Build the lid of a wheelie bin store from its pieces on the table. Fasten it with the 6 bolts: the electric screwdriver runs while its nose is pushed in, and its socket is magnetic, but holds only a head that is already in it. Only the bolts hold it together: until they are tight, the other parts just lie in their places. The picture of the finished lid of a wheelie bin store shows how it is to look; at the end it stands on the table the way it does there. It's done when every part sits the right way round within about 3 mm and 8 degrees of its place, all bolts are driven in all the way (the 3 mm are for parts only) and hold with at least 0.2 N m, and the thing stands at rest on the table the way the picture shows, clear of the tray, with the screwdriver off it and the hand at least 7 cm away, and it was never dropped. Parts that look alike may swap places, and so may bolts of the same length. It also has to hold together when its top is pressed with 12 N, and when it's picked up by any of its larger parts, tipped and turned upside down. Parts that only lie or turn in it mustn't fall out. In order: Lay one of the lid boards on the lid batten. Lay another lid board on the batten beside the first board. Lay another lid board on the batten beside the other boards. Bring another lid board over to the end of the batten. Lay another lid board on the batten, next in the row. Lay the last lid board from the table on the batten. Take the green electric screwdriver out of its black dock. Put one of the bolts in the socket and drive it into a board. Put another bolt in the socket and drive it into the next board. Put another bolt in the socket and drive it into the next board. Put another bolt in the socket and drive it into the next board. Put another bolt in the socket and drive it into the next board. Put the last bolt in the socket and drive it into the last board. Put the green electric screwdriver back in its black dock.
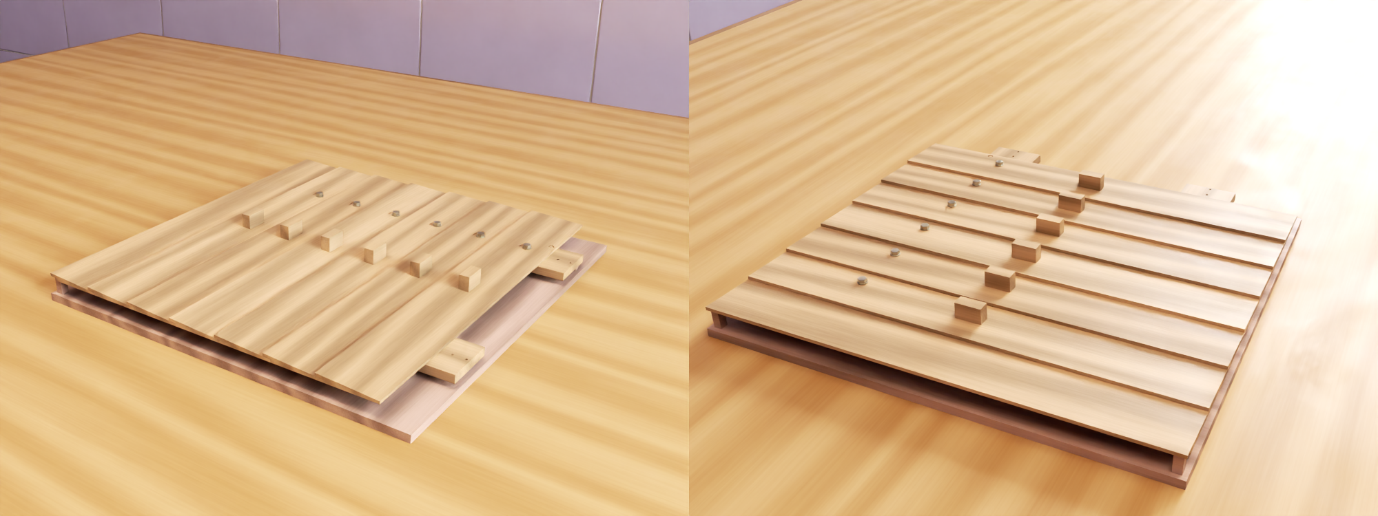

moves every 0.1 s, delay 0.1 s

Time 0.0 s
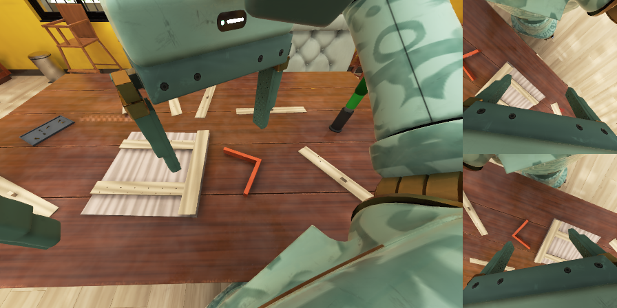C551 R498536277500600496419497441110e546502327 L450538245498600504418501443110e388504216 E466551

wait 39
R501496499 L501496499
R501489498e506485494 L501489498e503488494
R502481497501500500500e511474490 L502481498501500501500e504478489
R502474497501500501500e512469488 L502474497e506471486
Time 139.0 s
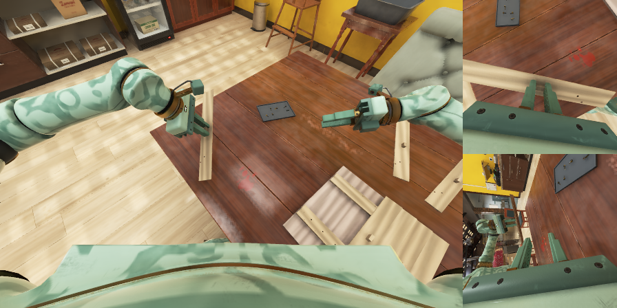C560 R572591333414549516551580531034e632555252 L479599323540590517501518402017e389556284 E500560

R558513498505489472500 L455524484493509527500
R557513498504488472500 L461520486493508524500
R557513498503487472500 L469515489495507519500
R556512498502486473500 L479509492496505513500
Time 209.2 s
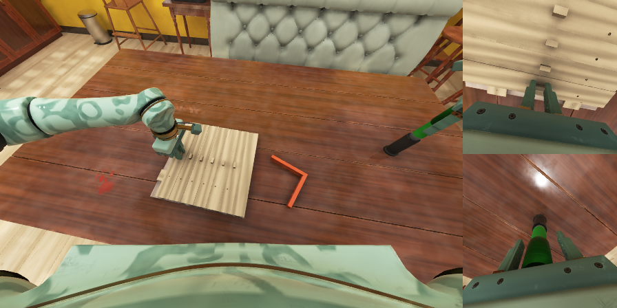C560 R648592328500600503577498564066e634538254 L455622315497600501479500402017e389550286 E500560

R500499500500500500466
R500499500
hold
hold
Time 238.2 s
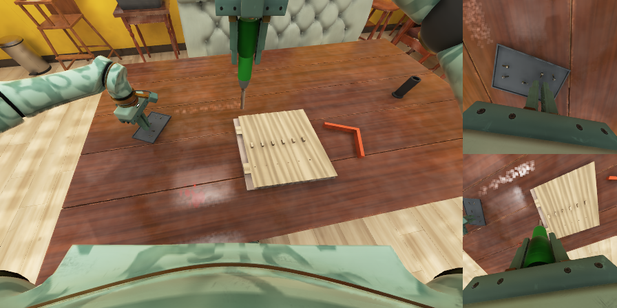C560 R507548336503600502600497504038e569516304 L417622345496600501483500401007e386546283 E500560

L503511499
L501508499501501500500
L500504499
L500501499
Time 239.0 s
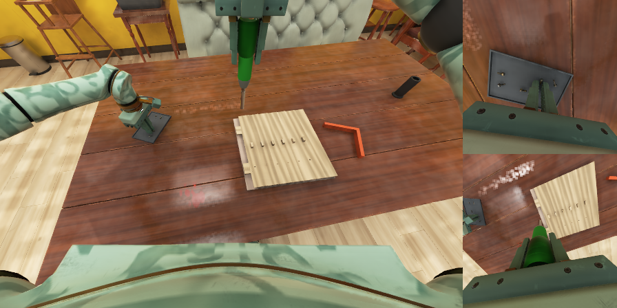C560 R507548336503600502600497504038e569517304 L418626345496600501479501402003e386549283 E500560

hold
hold
hold
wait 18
R500500499
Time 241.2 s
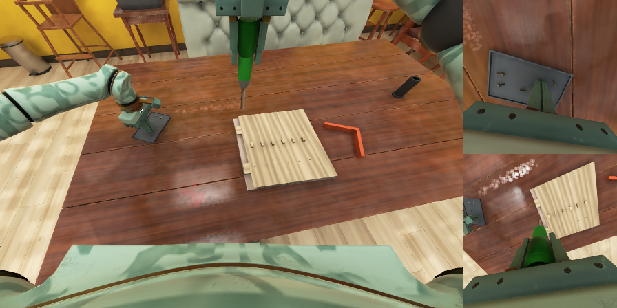C560 R507548336503600502600497504038e569517304 L418626345496600502479501402002e386549283 E500560

R500506499 L500498500
R500512499 L501494500
R500519498 L504486499500500498500
R500523497 L509479497500499495500
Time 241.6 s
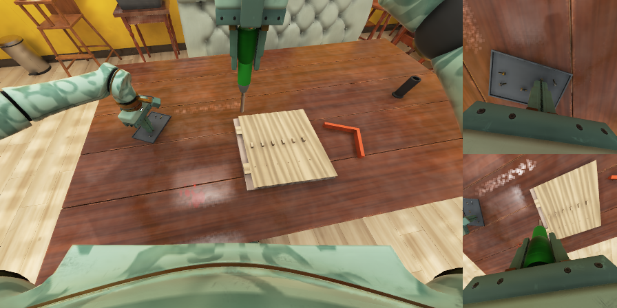C560 R507552336503600502600497504038e569519304 L418624345497600502479501402002e386548283 E500560

R500518498 L519475495499498490500
R500511498 L530473495499498485500
L539478494499497481500
L546484493499497478500
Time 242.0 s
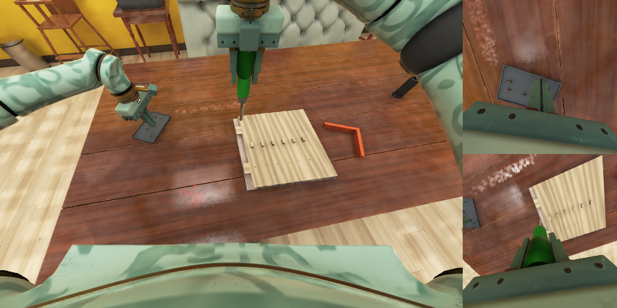C560 R507560335503600502600497504038e571525305 L428614343514599501482504402002e384546282 E500560

L552488493499497477500
L556490493499496476500
L557492493498496476500
L556493493498497476500
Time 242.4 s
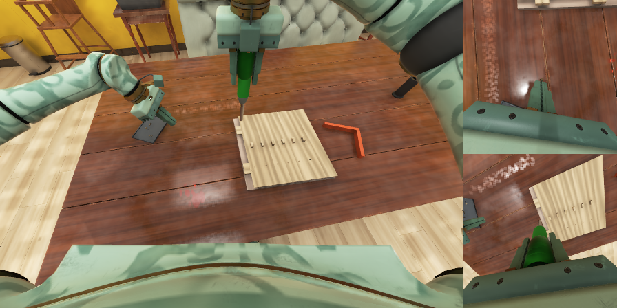C560 R507560335503600502600497504038e571525305 L451609341545589501489507401002e384551280 E500560

L557492492498497476500
L557491491498497476500
L555491490497497476500
L554491490497497476500
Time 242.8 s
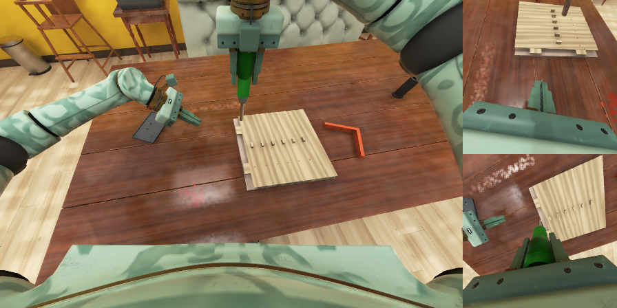C560 R507560335503600502600497504038e571525305 L475605338572569501496506400002e388561281 E500560

L553491490497498476500
L551490491497498476500
L546492493497498479500
L539494494498498482500
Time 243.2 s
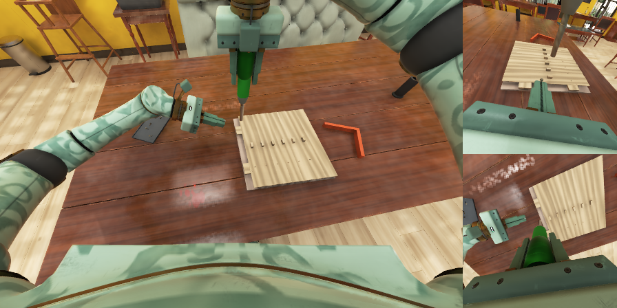C560 R507560335503600502600497504038e571525305 L497600335591541501500502400002e397575280 E500560

L528496496498498487500
L517497497499499492500
L508499498
hold
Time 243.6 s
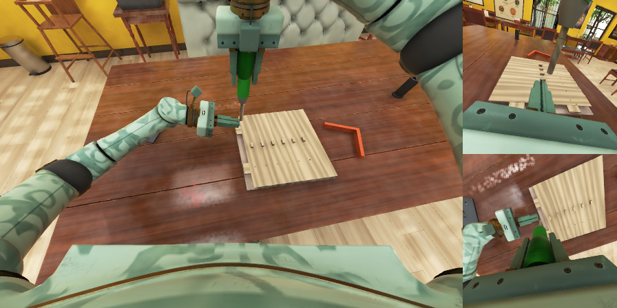C560 R507560335503600502600497504038e571525305 L507599333597525501501500400002e405584278 E500560

hold
hold
hold
L500499499
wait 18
R500499501
R499502505
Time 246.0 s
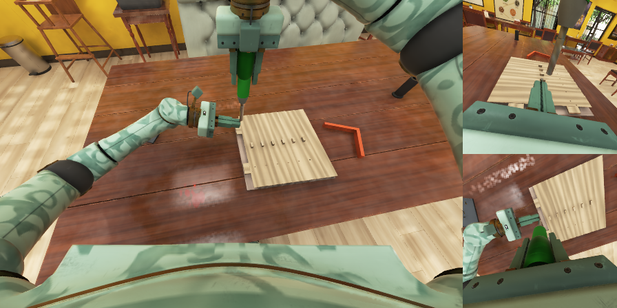C560 R507560335503600502600497504038e571525305 L508599333597525501501500400002e405584278 E500560

R498504507
R498505504
R499504501
R500503500
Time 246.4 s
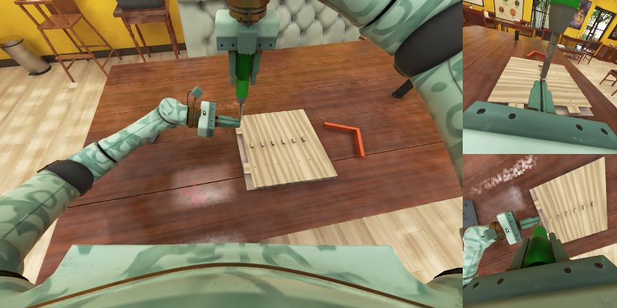C560 R506562337503600502600497504038e569526305 L508599333597525501501500400002e405584278 E500560

R500501500500496500500 L500499499
R500500499500483500500
R500499498501471500500
R501499499501466500500
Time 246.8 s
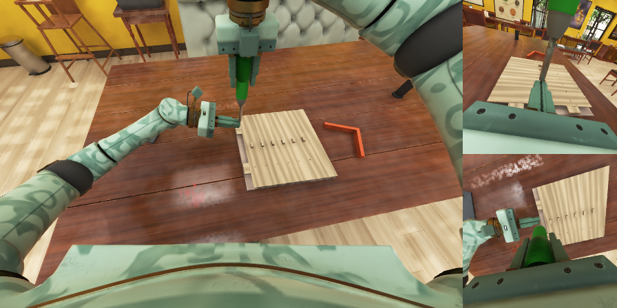C560 R505563338503600502598497521038e570526305 L507599333597525501502500400002e405584278 E500560

R502499500500465500500e502496499 L500499499
R501498501500466500500
R499499501501465499500
R499499499501465499500
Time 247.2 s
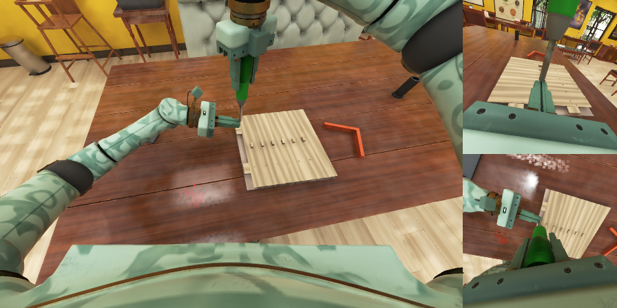C560 R504564337500600503574498567038e570524305 L507599333597525502502500400002e405584278 E500560

R499499498501466500500
R500499498501465500500
R501499499500465500500
R501499500500465500500
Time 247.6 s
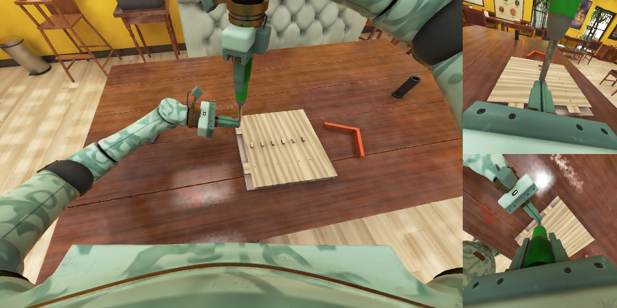C560 R502564335499600504531497595038e571521305 L507599333597526501502500400001e405584278 E500560

R500499500500465500500
R500500499500466500500e500498500
R500500499500470500500
R500500499500483500500
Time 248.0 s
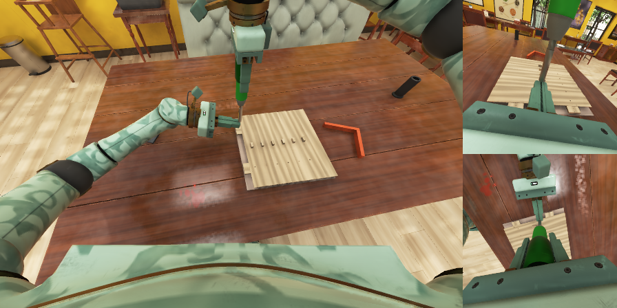C560 R502563333497600502480497598038e571518304 L507598333597526501501500400001e405584278 E500560

L500498500500500499500
hold
R500500499500500500500
hold
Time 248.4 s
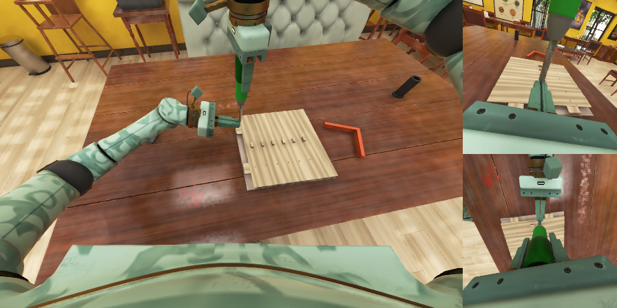C560 R502563333497600502471497596038e571517304 L507598333597525501501500400002e405584278 E500560

L500498499
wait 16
R500499499
R500498499
R500497499 L500499499500500500514
L500499499500500500507
hold
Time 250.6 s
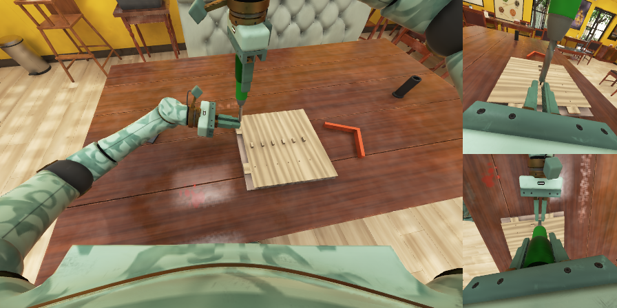C560 R502563333497600502471497596038e571517304 L507598333597525501501500400016e405584278 E500560

hold
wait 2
R500497499
R500494499
R502490499
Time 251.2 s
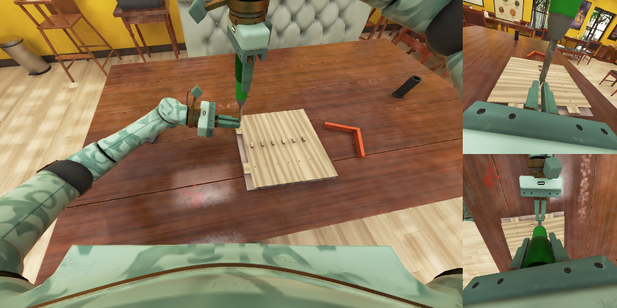C560 R502563333497600502471497596038e571517304 L507598333597525501501500400008e405584278 E500560

R505486498500502500500
R512487496500505500500 L498500500499500501500
R521492492500509500500 L493501501497499504500
R531500488500514500500 L484502503494498508500
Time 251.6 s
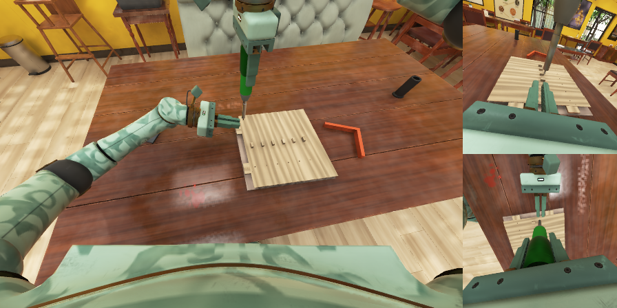C560 R506558332497600502476497597038e573514303 L507598333596526501502498400008e405584278 E500560

R539507484500517500500 L474504505489496513500
R544512482499519500500 L464507507485494517500
R546514482499520500500 L455509509483492521500
R546514482499520500500e544519481 L448509510482490524500
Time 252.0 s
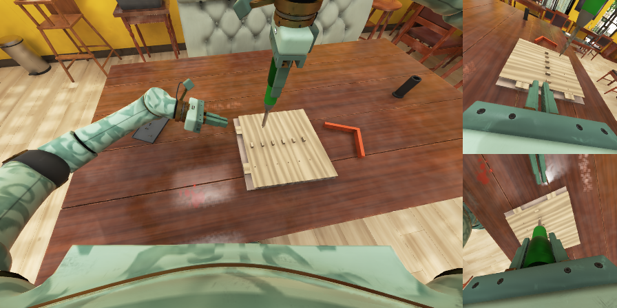C560 R523562327497600503501497600038e590518299 L494601336589546501511482402008e398576280 E500560

R547515482499520500500 L446508509482488525500
R547515482499520500500 L446508509483487524500
R547515482500520500500 L447509509484485524500
R545514482499519499500 L446509509486484525500
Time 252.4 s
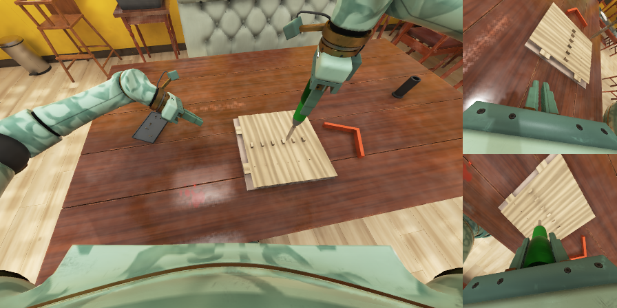C560 R543569321498600504531497595038e609526289 L471606341568573500538465414008e389561281 E500560

R543514483499518499500 L445508510487483525500
R538513485499516500500 L444508511488481525500
R530513487500512500500 L445507510490480525500
R521511490500507499500 L446506509493480525500
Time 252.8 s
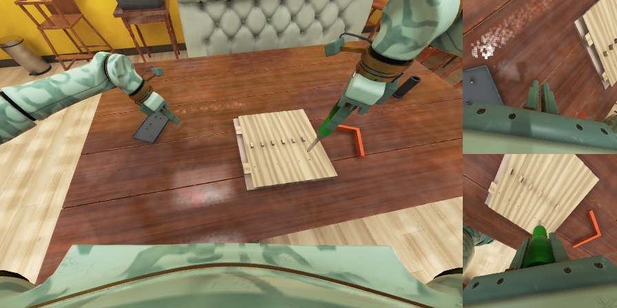C560 R561576316499600503554498584038e623531275 L447610346538593499571470436008e386551283 E500560

R512507495500504499500 L446506508495481524500
R505504498 L449507509496482521500
L457511508497485517500
L467514506498490513500
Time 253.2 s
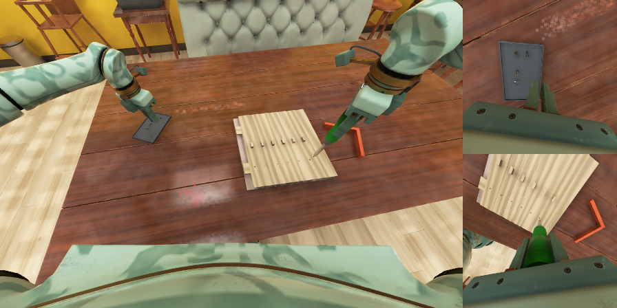C560 R566580314500600504558497582038e627533270 L425614350508600498592492461008e386545284 E500560

L477515504500495508500
L485513502
L491510500500500501500
L495505500
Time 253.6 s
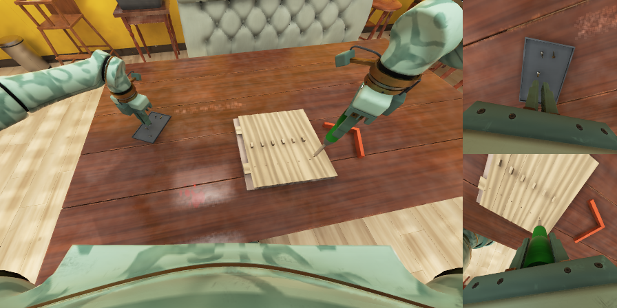C560 R566579314500600504558497582038e627533270 L415620351499600497595500468008e388546285 E500560

L499502500
hold
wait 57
R500499499
R499504499 L499502500500499500500
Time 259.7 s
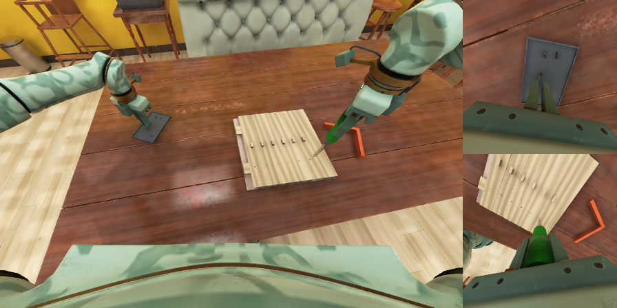C560 R566579314500600504558497582038e627533270 L415621351498600497595500467008e388546285 E500560

R498509500 L499506501500498500500
R499511500 L500509501500498500500
R500511500 L500510501
R500508499 L500508501500499500500
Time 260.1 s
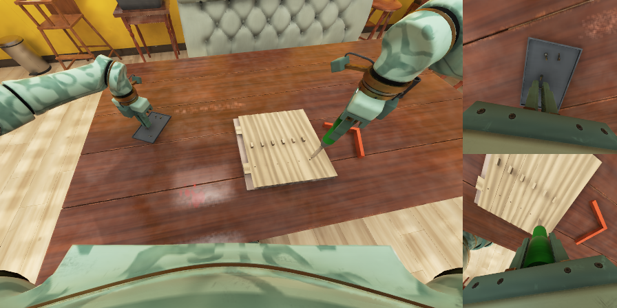C560 R565583314500600504558497582038e627535270 L415624352499600496595500470008e389548286 E500560

R500504499 L500505500
R501501500
R502499500 L499500499500500500493
R500498500500500500500
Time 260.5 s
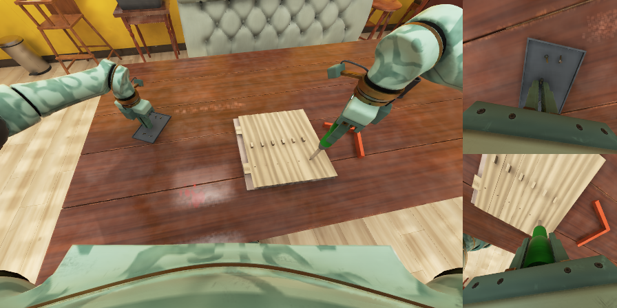C560 R566586314500600504558497582038e627536270 L415626352499600496595500470008e390549286 E500560

R497498500
R498499498
R500499496
R502499499
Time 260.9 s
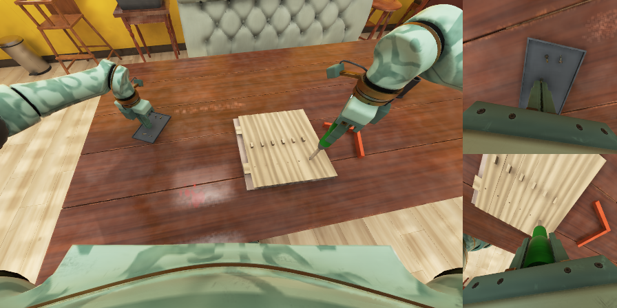C560 R565586314500600503558497582038e627536270 L415626352499600496595500470002e390549286 E500560

R502499502
R499499502
R497499500
R498499498
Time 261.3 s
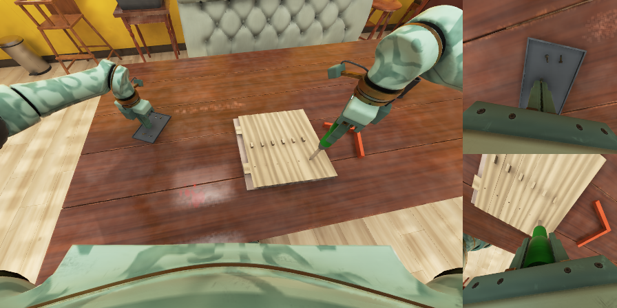C560 R566587315499600503558498582038e627536270 L414626352499600496595500470002e389549286 E500560

R500499498
R501499499
hold
hold
